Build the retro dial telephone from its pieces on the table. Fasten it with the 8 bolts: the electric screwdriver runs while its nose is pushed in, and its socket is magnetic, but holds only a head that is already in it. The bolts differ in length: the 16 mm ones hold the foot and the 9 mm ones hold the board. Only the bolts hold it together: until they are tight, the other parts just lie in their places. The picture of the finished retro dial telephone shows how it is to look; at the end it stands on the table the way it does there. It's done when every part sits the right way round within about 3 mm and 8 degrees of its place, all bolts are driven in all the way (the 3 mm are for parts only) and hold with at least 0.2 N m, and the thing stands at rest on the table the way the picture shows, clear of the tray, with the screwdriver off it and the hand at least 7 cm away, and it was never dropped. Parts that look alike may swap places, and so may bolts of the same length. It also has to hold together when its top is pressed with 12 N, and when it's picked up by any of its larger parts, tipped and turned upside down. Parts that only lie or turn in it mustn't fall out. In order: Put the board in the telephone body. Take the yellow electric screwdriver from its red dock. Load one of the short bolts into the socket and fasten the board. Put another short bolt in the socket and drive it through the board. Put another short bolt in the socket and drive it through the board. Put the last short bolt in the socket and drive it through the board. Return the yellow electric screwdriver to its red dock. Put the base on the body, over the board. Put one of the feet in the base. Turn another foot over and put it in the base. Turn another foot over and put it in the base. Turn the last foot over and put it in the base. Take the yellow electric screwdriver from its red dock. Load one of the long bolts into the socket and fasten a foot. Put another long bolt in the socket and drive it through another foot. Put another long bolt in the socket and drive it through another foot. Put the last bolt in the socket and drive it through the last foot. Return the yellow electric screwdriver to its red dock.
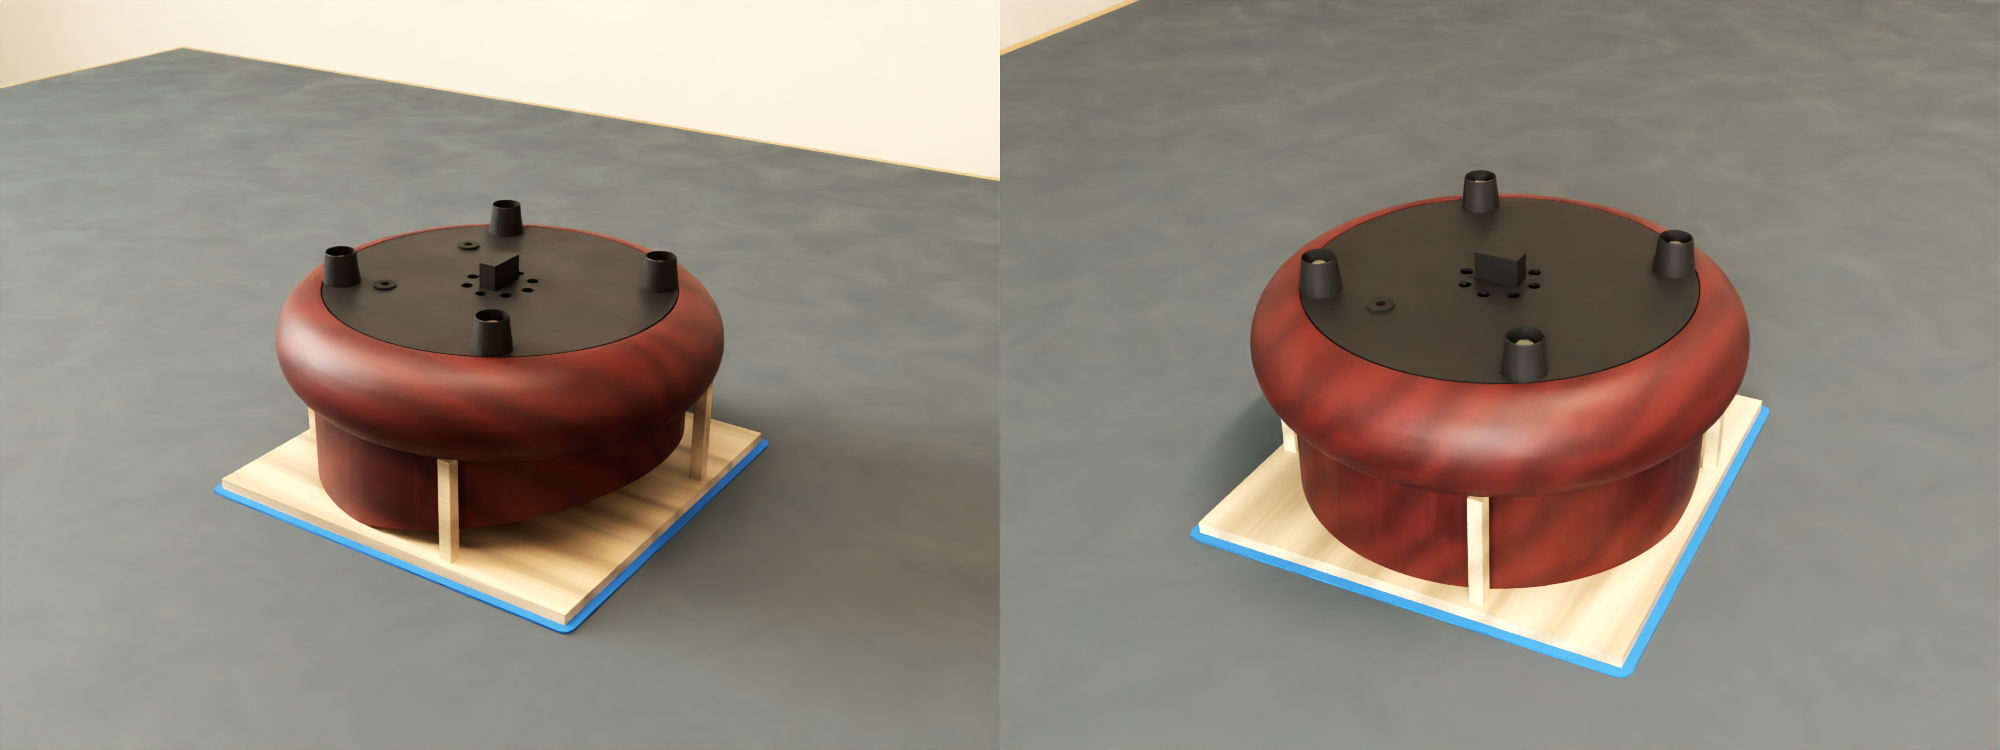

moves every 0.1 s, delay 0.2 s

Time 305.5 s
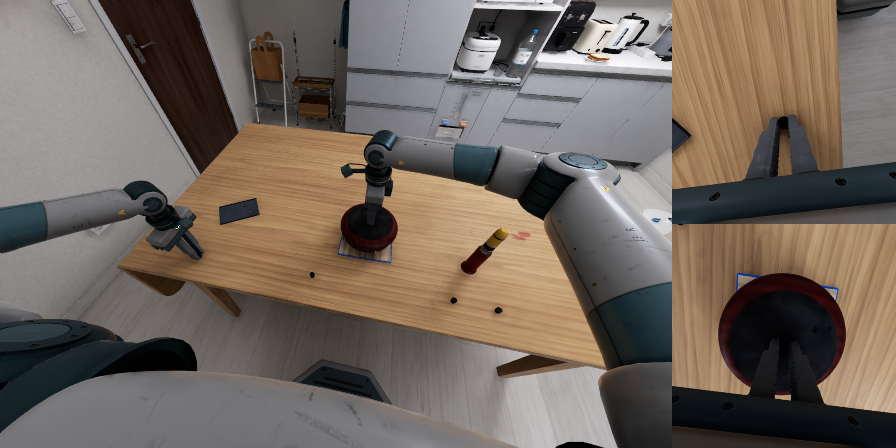C550 R530645371502600502518498598014e600566324 L385666349501600500481500402013e344566281

R499499494
R499499495
R499499496
hold
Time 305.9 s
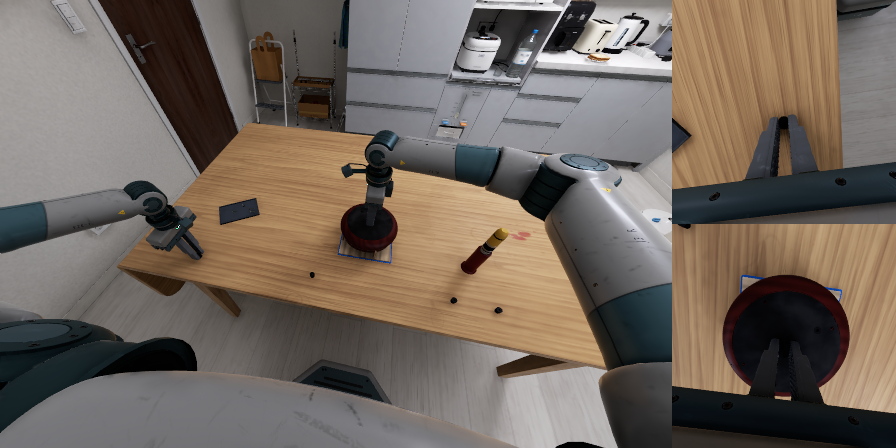C550 R530645369500600500518500598015e601567323 L385666348501600500481500402013e344566281

hold
R499500497
R499500499
R501500502
hold
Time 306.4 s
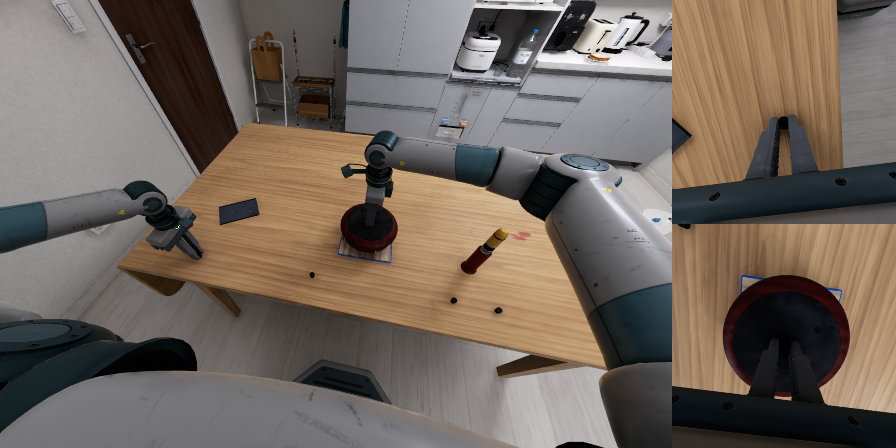C550 R530645369500600500518500598015e601567323 L385666348501600500481500402013e344566280

hold
R501499501
hold
hold
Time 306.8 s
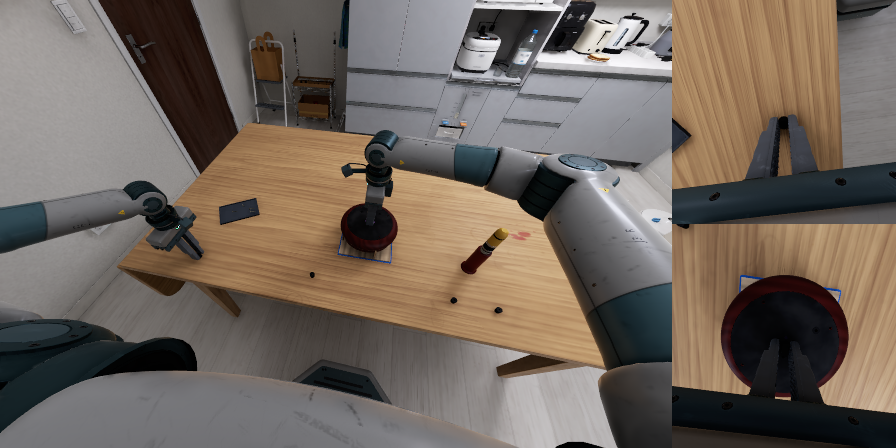C550 R530645370500600500518500598014e600567324 L385666349501600500481500402013e344566281

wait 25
R501499499500500500514
R501501499
R502502498500499500500
R504502498
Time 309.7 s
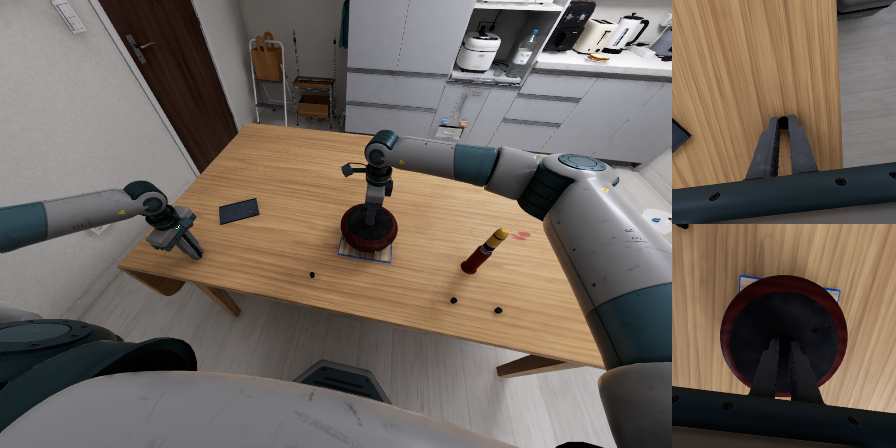C550 R530645370500600500518500598029e600567324 L385666349501600500481500402013e344566281

R506501498
R507501500
R505501501
R503501503
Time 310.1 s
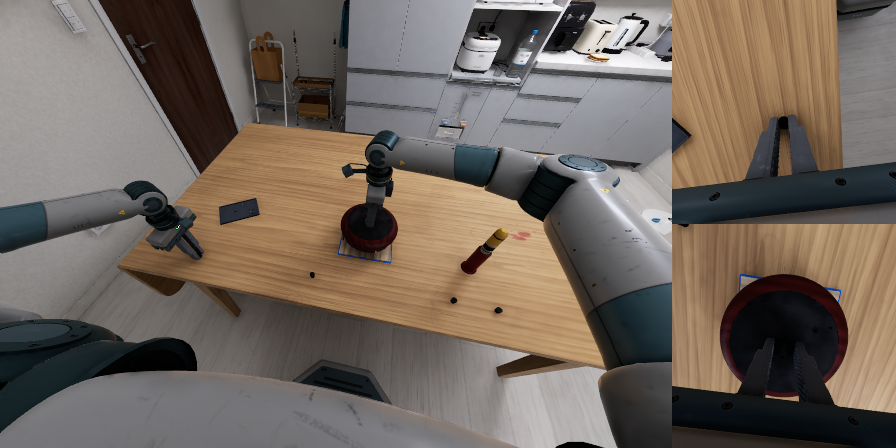C550 R531646370500600500518500598028e601567324 L385666349501600500481500402013e345566281

R500501504
R498501504
R496501503
R495501501
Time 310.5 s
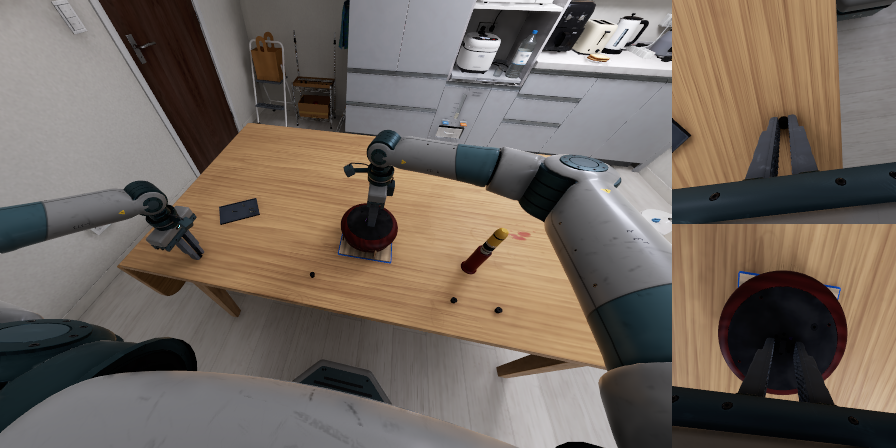C550 R531646371500600500517500598028e600567324 L385666349501600500481500402013e344566281

R494501500
R493501499
R493500497
R495500495
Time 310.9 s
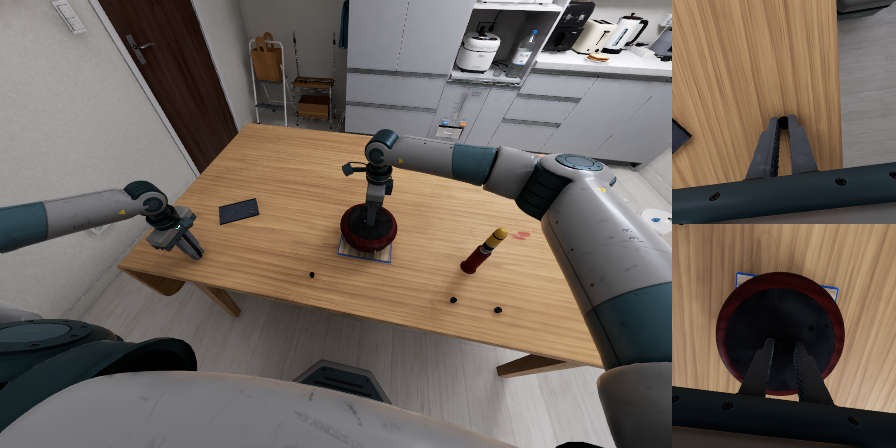C550 R530646372501600500518500598028e599567325 L385666349501600500481500402013e344566281

R496500494
R498500493
R499500493
R501500493
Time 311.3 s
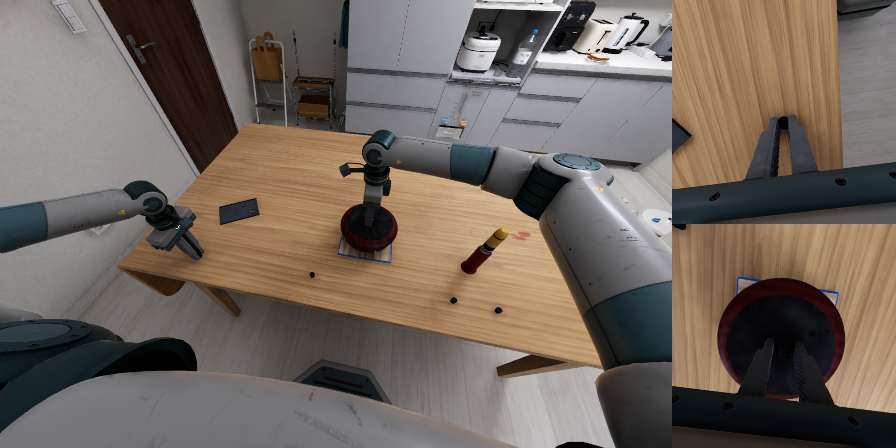C550 R529646371501600500518500598029e599567324 L385666349501600500481500402013e344566281

R503501494500500500500
R504501495
R506500496
R507501496
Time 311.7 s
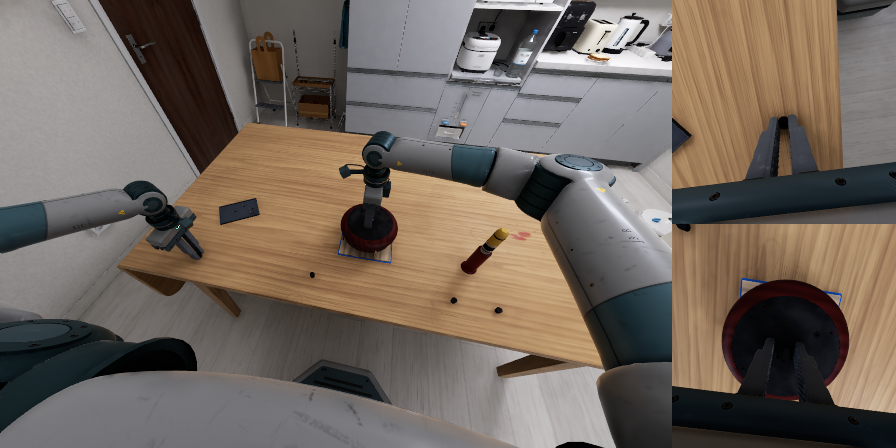C550 R529646370500600500518500598028e600567324 L385666349501600500481500402013e344566281

R508501498
R507501499
R506501501
R506500503
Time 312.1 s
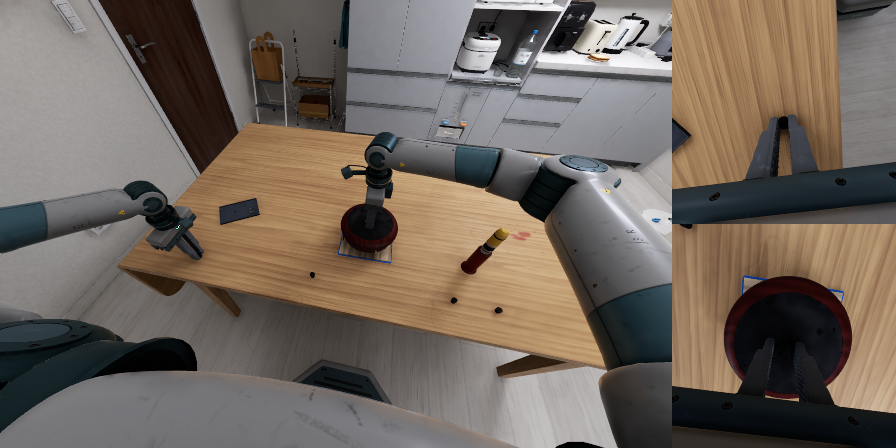C550 R530646369500600500518500598028e602567323 L385666349501600500481500402013e344566281

R505501504
R504501505
R501501504
R498501503
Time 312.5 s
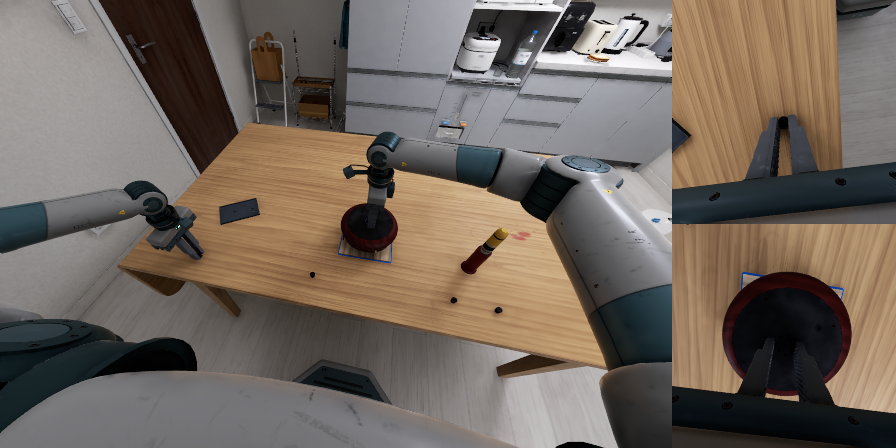C550 R531646370500600500517500598027e602567323 L385666349501600500481500402013e345566281

R496500501
hold
hold
hold
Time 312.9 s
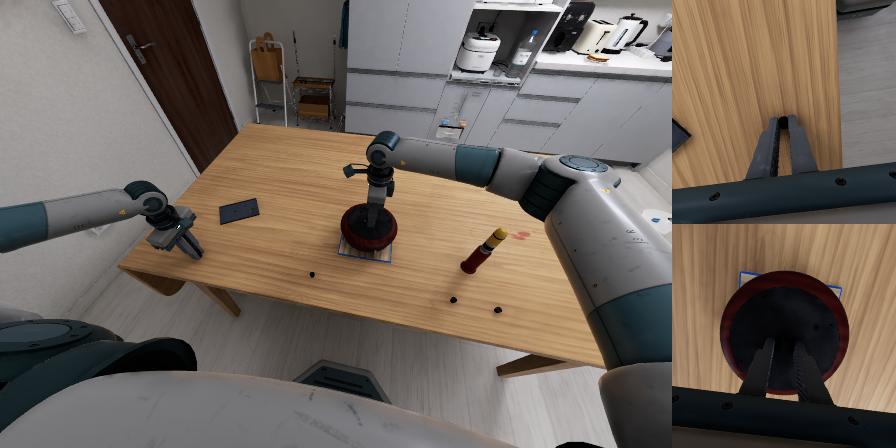C550 R531646371501600500518500598028e600567324 L385666349501600500481500402013e344566281

hold
hold
hold
Re498510499
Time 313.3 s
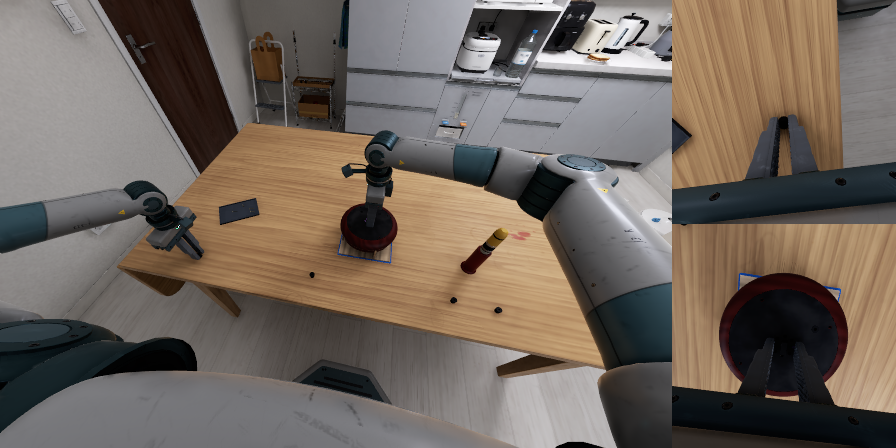C550 R530646371501600500518500598028e600567324 L385666349501600500481500402013e344566281

hold
hold
hold
hold
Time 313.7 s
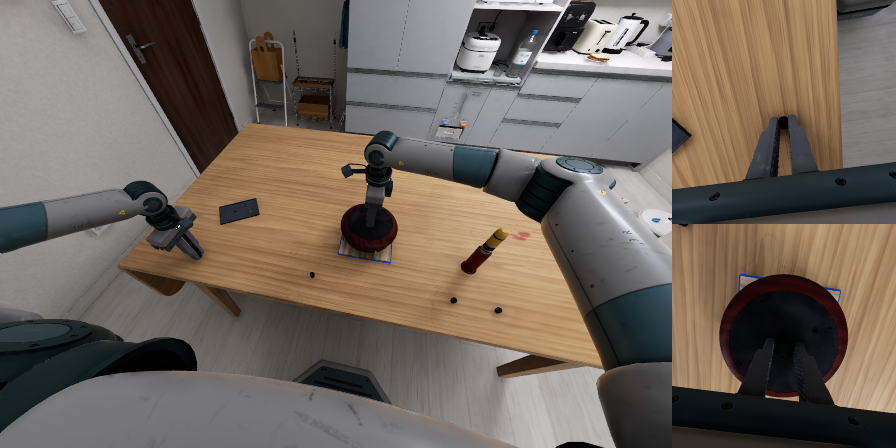C550 R530646370501600500518500598028e600569323 L385667349501600500481500402013e344566281

hold
hold
hold
hold
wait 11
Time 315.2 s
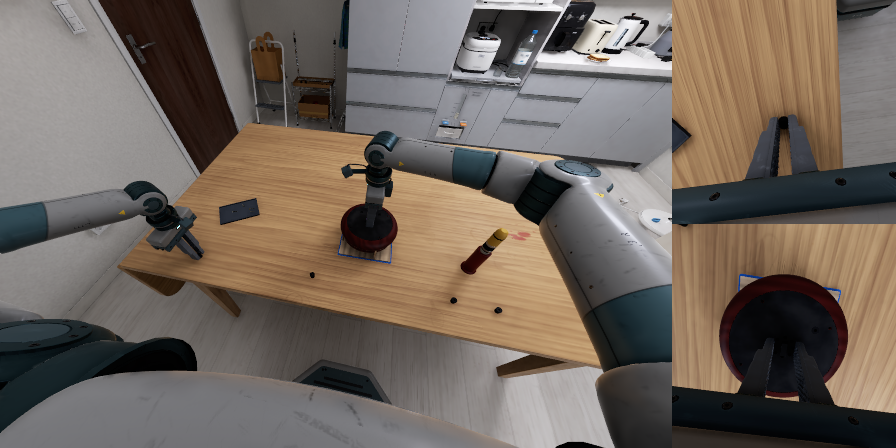C550 R530646371501600500518500598028e600569323 L385667349501600500481500402013e344566281

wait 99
R500496499
R501491498
R503482497
R508474495500498500500
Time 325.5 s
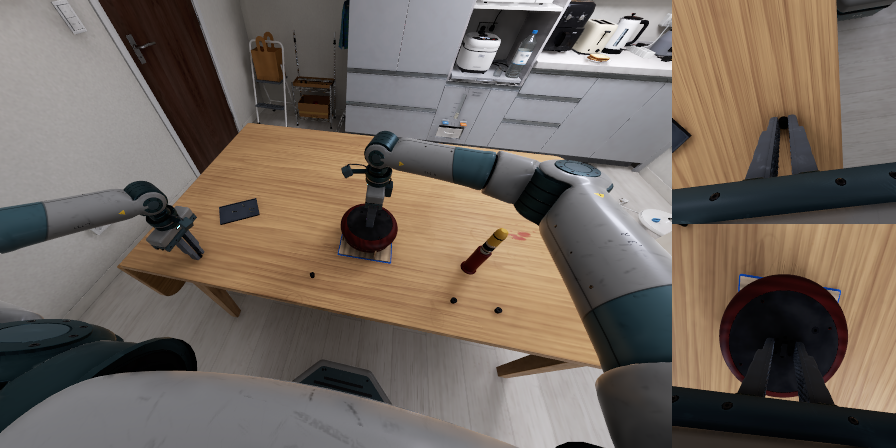C550 R530646370501600500518500598028e600569323 L385667349501600500481500402013e344566281

R518470491500496500500
R529470486500493500500
R540472480500490500500
R547475476500488500500
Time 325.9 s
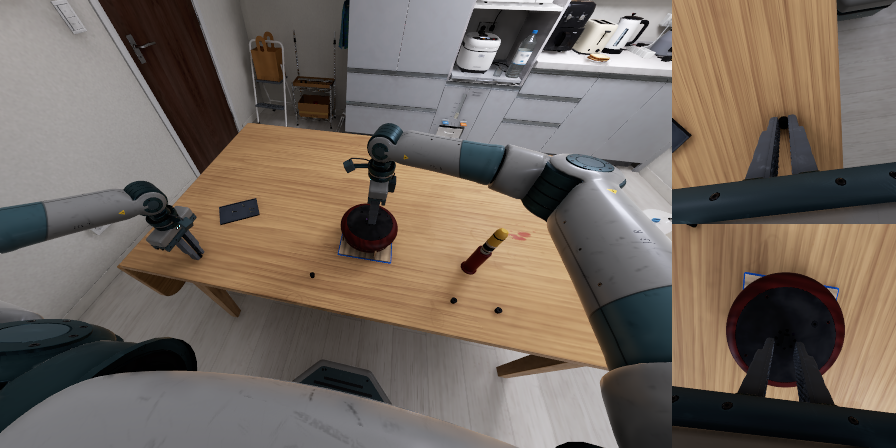C550 R533638369501600500515500599028e605564322 L385667349501600500481500402013e345566281

R551475475500487500500
R552476474499487500500
R553476473499487500500
R553476473499486500500
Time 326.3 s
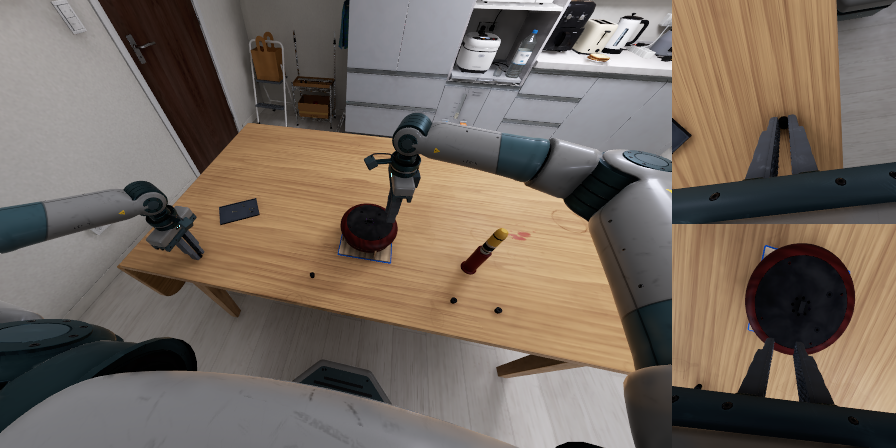C550 R547631362501600501502499600028e620560315 L385667349501600500481500402013e344566281

R554476473499486500500
R553476473499486500500
R553476473499487500500
R553476473500487500500
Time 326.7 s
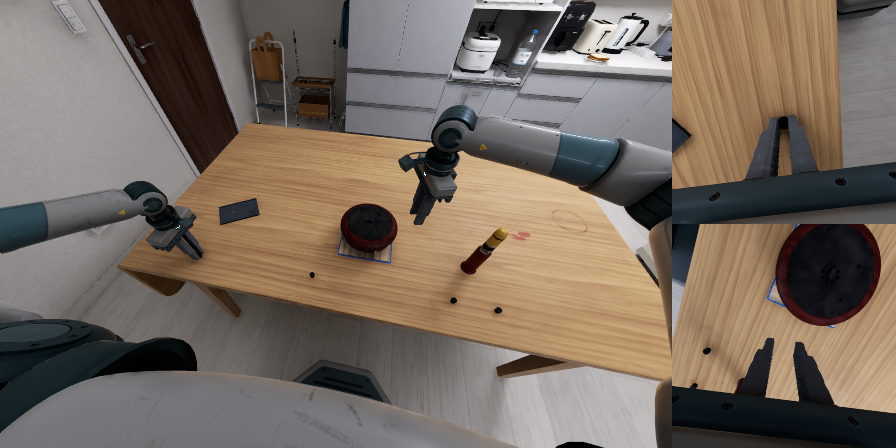C550 R564623354500600501487499599028e635555304 L385667349501600500481500402013e344566281

R554476473500487500500
R554476473500487500500e535486456
R554476472499487500500
R553476472499487500500
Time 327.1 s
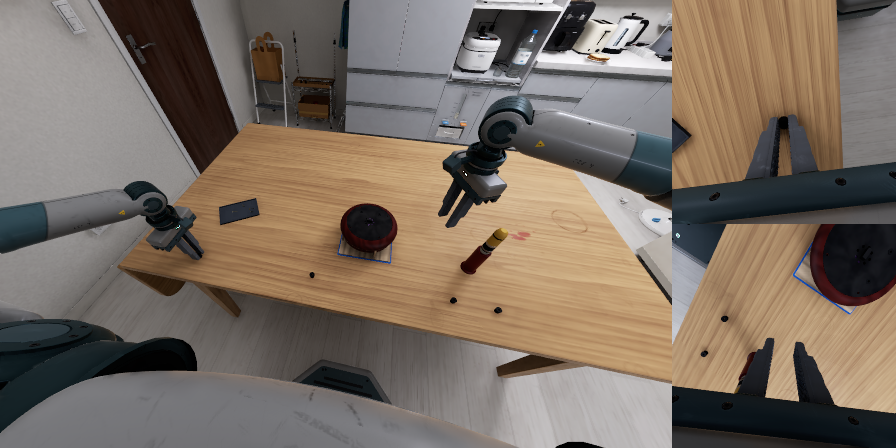C550 R580616347500600501473499596028e648552290 L385667349501600500481500402013e344566281

R552478473499487500500
R548478475499487500500
R540482480500490500500
R529487485500493500500
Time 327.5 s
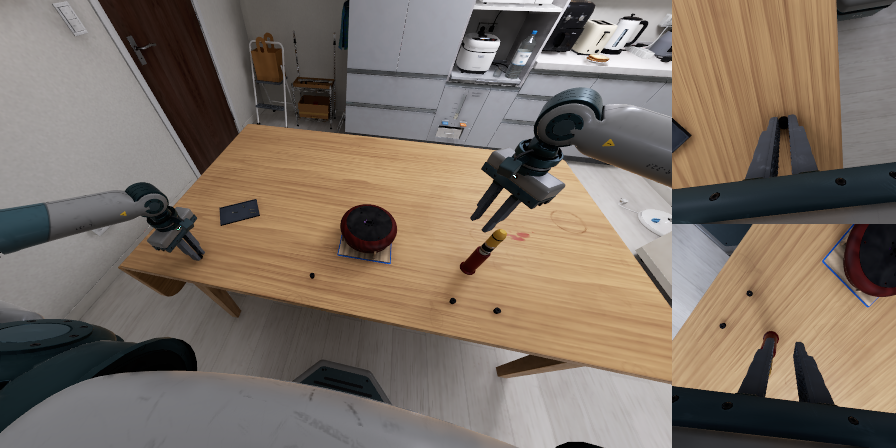C550 R597610339499600501459499591028e657550276 L385668349501600500481500402013e344567281

R517492490500496500500
hold
hold
hold
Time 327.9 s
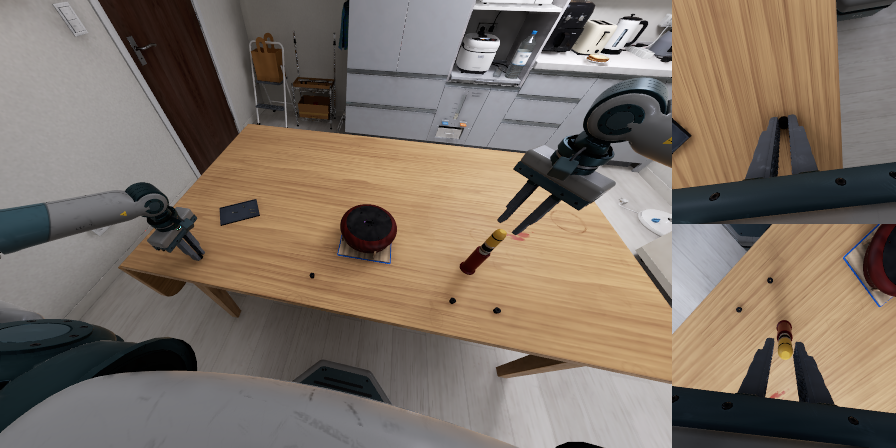C550 R606606334499600501452499588028e660549269 L385668349501600500481500402013e344567281

hold
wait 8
L500496499
L500493500
L504486501
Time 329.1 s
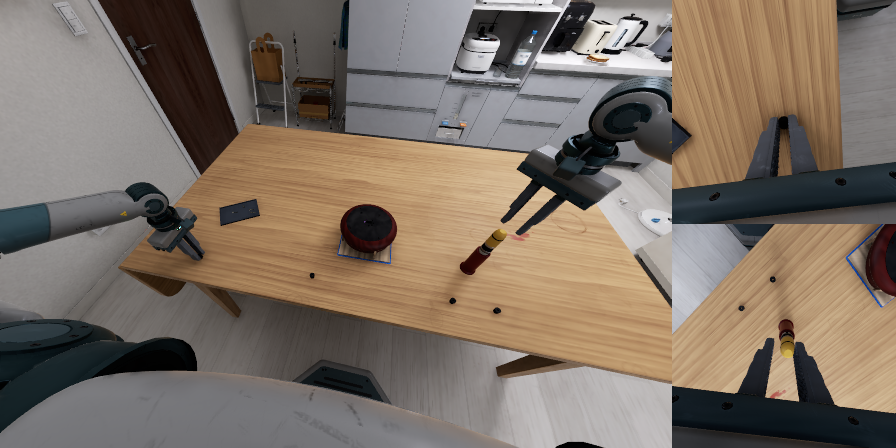C550 R606605334499600501452499588028e660549269 L385668349501600500481500402013e344567281

L510478502
L522472504
L535470506
L547471508
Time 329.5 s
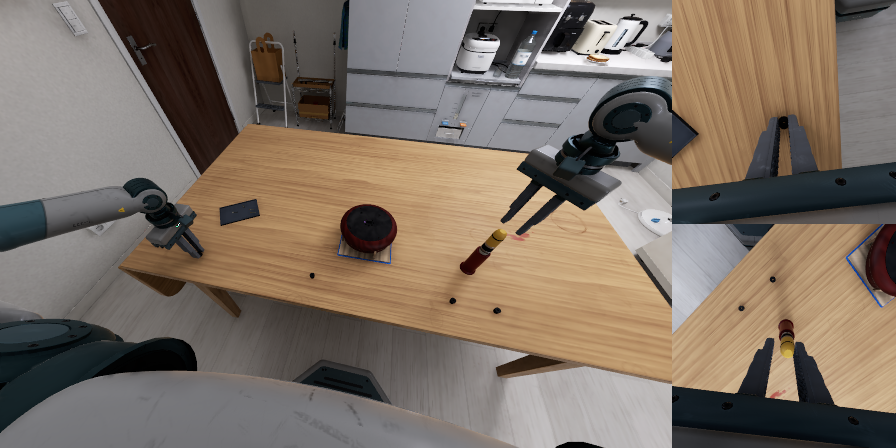C550 R606605334499600501452499588028e660549269 L387662350501600500481500402013e344566281

L555471510
L558471511
L559471511
L559472511e527526542
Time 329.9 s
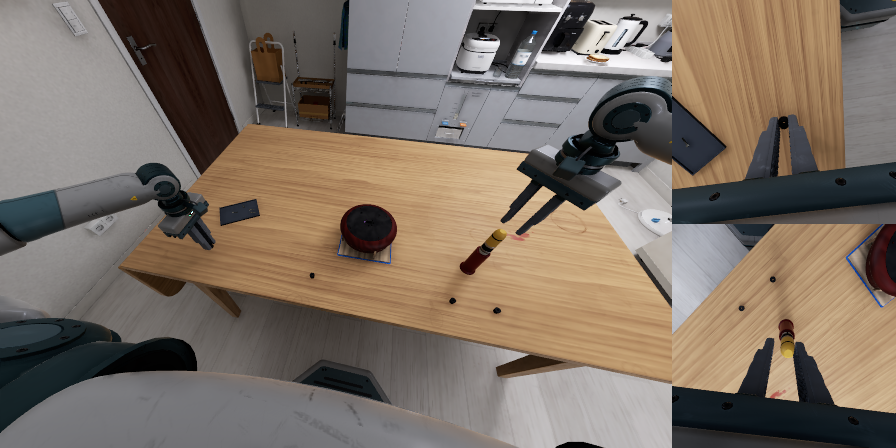C550 R606605334499600501452499588028e660549269 L403653353501600500481500402013e348572289

L559472511
L560473511
L560474511
L561479509
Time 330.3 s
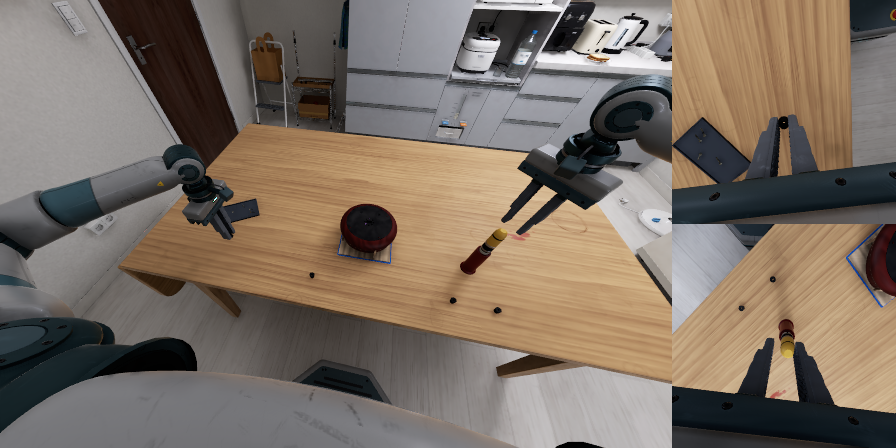C550 R606605334500600501452499588028e660548269 L421644357501600500481500402013e356579301

L563484507
L565489505e546511546
L566493503e547505545
L566495503e547496545
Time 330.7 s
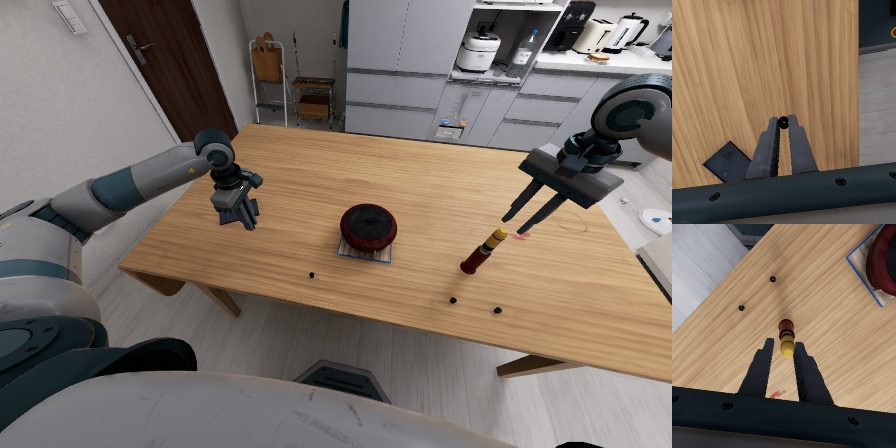C550 R606605334499600501452499588028e660548268 L441638360501600500481500402013e369586316

L566497502e549496543
Re499497502 L566498503e551491542
L566498503
L566497503e555490537
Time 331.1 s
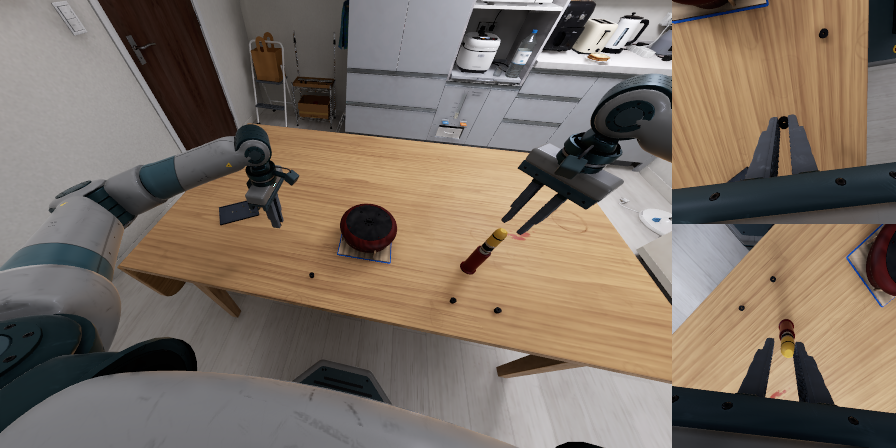C550 R606605334499600501452499588028e660548268 L462637361500600500481500402013e384584330

L566497502e557489534
L566496503
L566496503
L566497503
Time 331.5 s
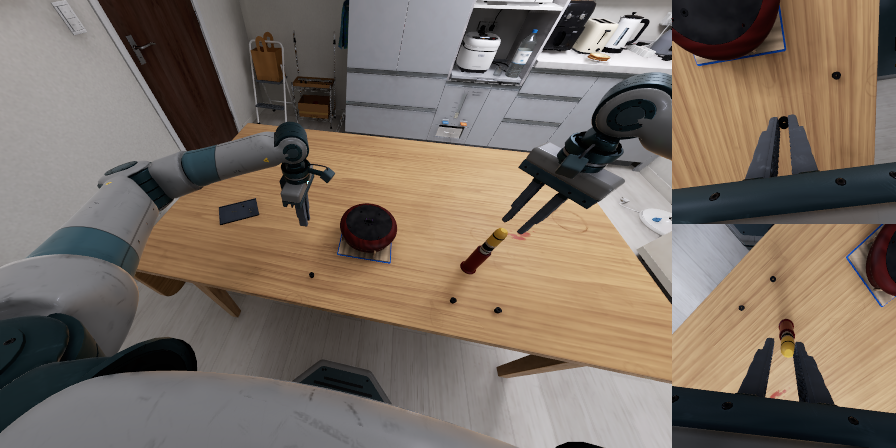C550 R606604334499600501452499588028e660547268 L483637362500600499481499402013e401581341

L565497503
L559499502
L551503501
L537506501
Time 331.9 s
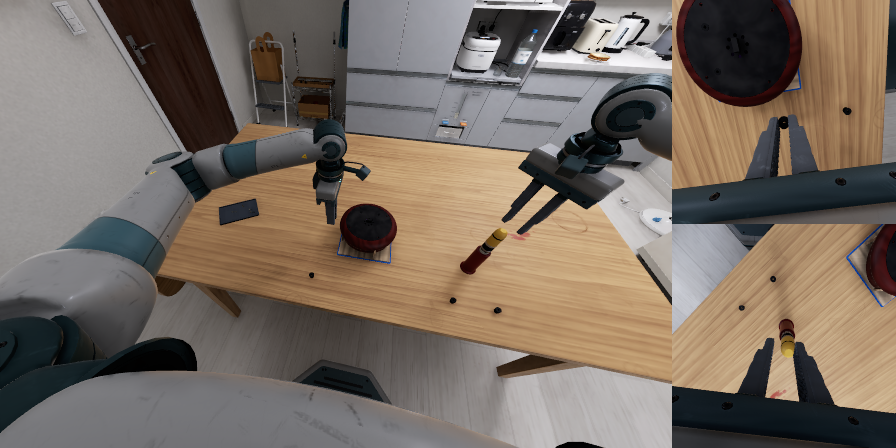C550 R606605334499600501452499588028e660547268 L503636363500600499481499402013e420582348

L523508501
L510507500
hold
L500501499
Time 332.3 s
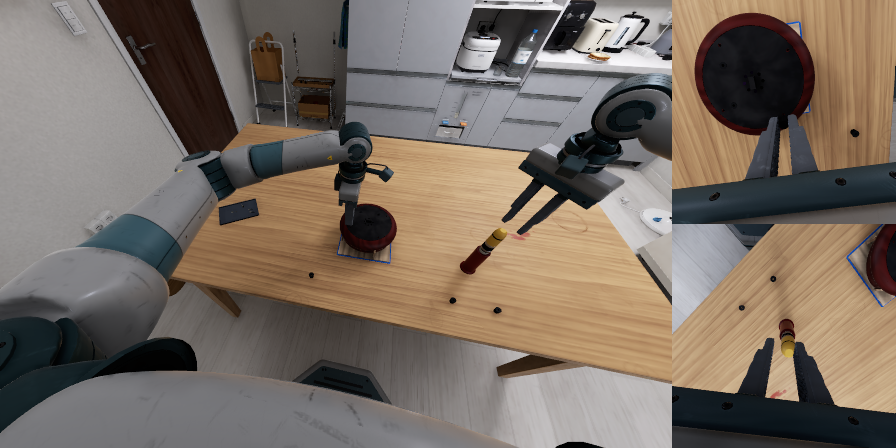C550 R606605334499600501452499588028e660547268 L513639364500600500481500402013e430583349

hold
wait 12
L499500499
L499502499
L498505499
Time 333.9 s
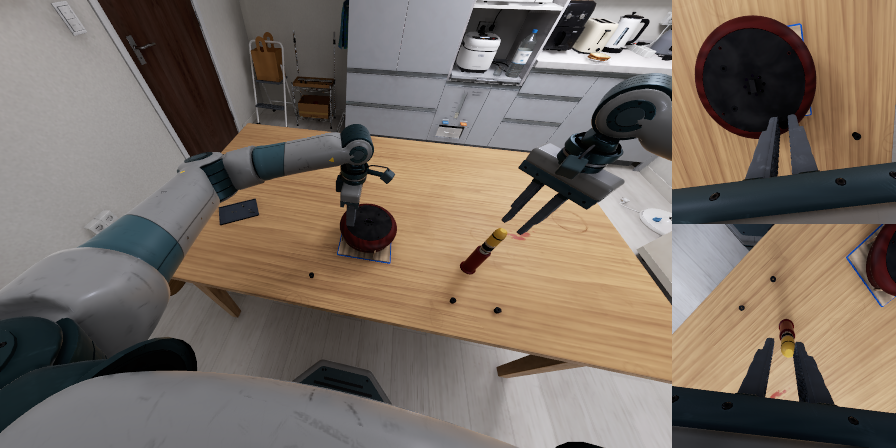C550 R606605334499600501452499588028e660547268 L513639364501600500481500402013e430583349

L498508499
L498510499
L498511500
L498509500
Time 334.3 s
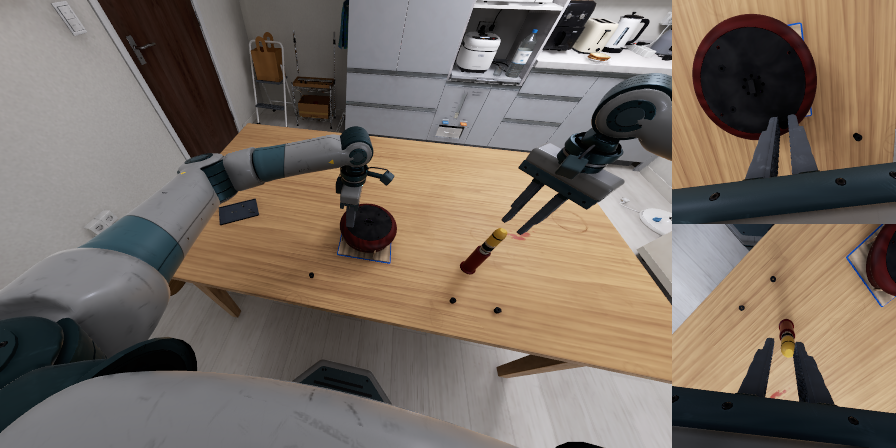C550 R606605334499600501452499588028e660547268 L513641364501600500481500402013e430584349

L499507500
L499503499501500500500
hold
L499500499500500500515
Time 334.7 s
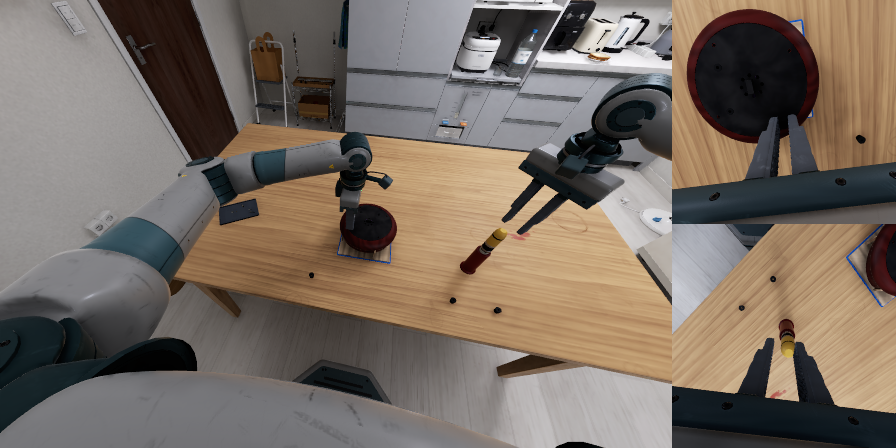C550 R606605334499600501452499588028e660547268 L513644364501600500481500402013e430586348

L499499499500500500511
hold
hold
hold
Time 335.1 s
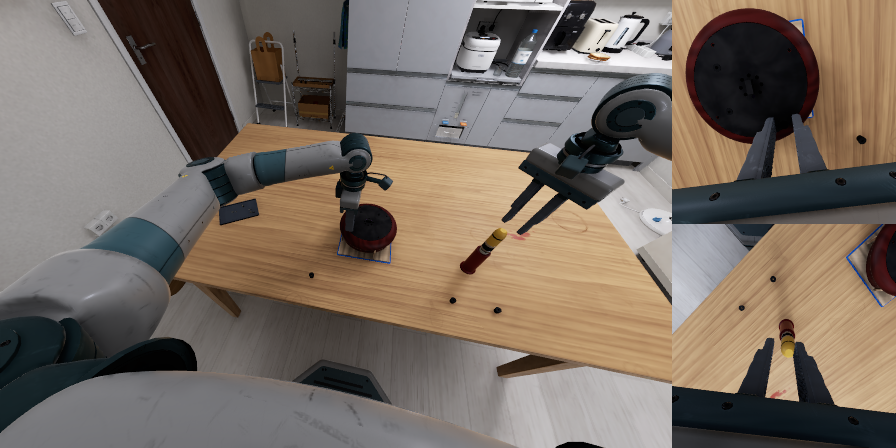C550 R606605334499600501452499588028e660547268 L513644364500600500481500402024e430586348

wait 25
L499497499
L499494500
L497488498
L494482494
L487481486500500500505e489487502
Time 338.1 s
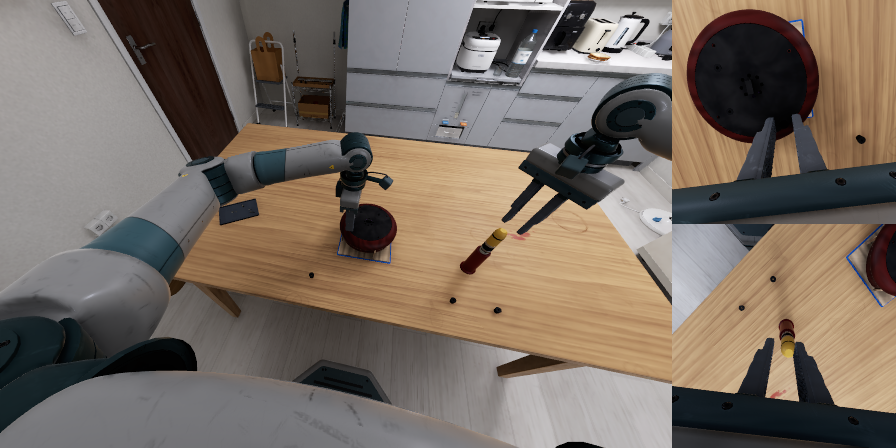C550 R606605334499600501452499588028e660547268 L513643364500600500481500402024e430585348

L479484476e478482501
L471491466500500500504
L466498459
L464507456
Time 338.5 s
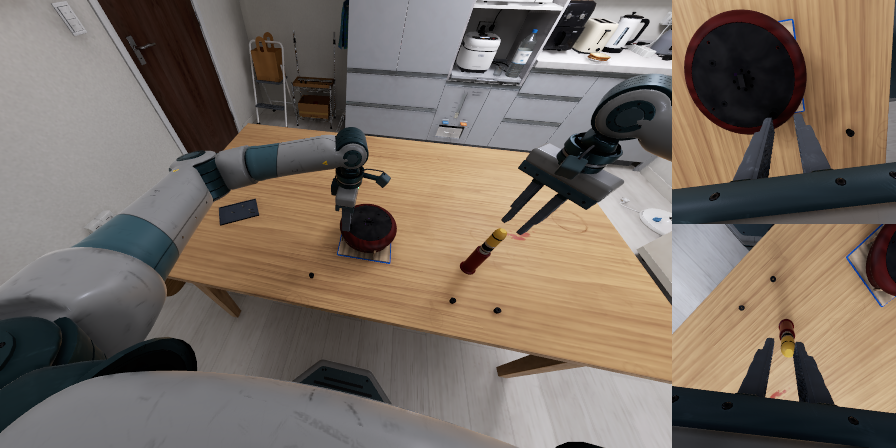C550 R606605334499600501452499588028e660547268 L508638358500600501481501402034e424581348

L464515457
L466524459
L467533461
L469538463499500500505
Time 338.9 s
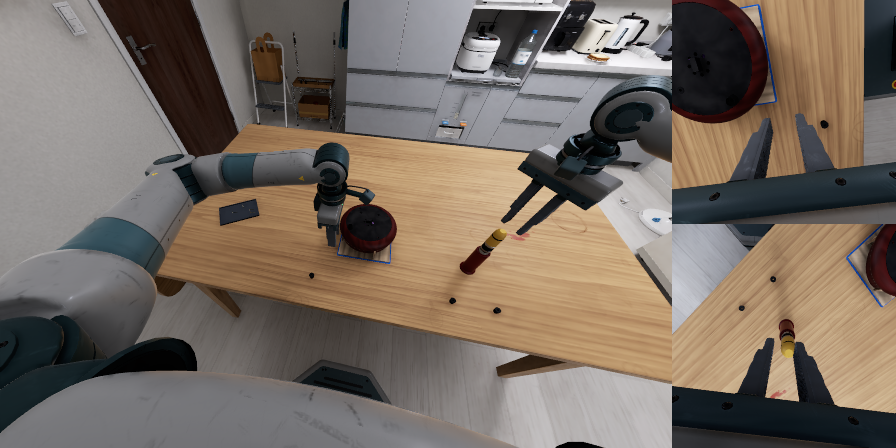C550 R606605334499600501452499588028e660547268 L497642345501600501481501402034e413584345

L470539465
L474534470499500500497
L480526476
L487517484
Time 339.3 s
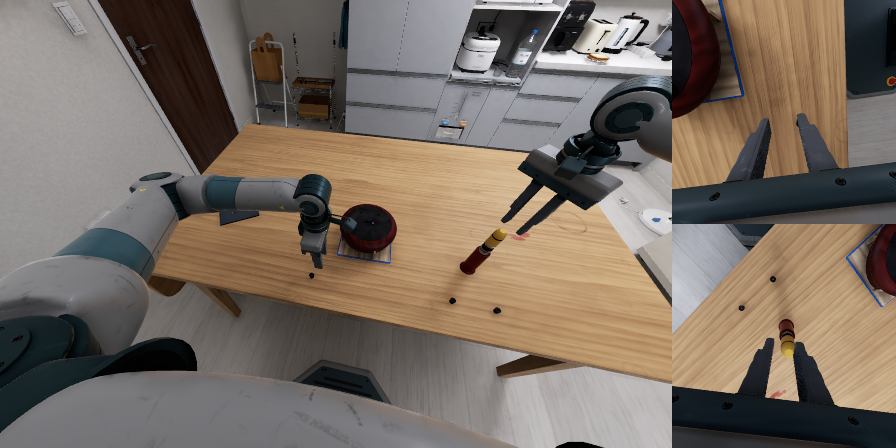C550 R606605334499600501452499588028e660547268 L488654334501600500481500402035e403592338

hold
hold
L498501498
hold
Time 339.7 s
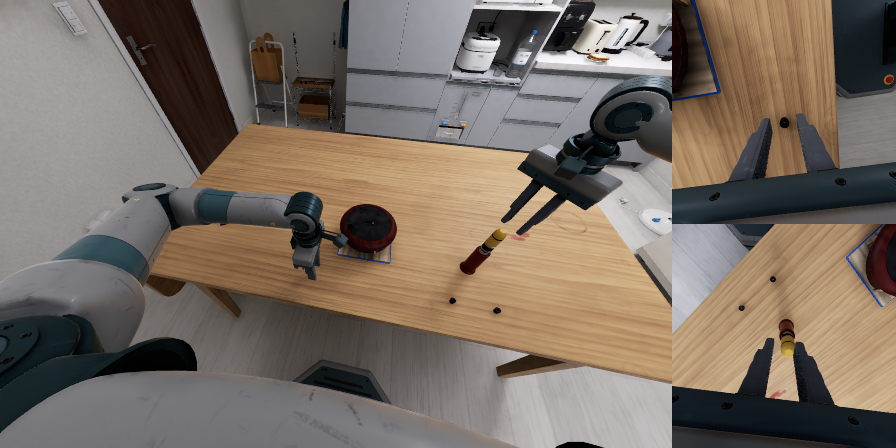C550 R606605334499600501452499588028e660547268 L485659330501600500481500402036e400594336

hold
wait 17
L499499499500500500503
L498502500
L496505501501500500492
